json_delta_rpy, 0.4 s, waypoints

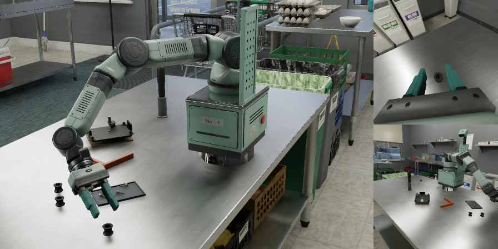R 88 598 70, -74 30 -60, 37 93 0, 48. Camera -629 1469 713, 44 -83 -35, -88 -47 -2

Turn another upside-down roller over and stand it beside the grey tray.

{"arm": {"position": {"x": -3.2, "y": 0.7, "z": -15.5}, "rotation": {"roll": 0.7, "pitch": 1.8, "yaw": 0.1}}}
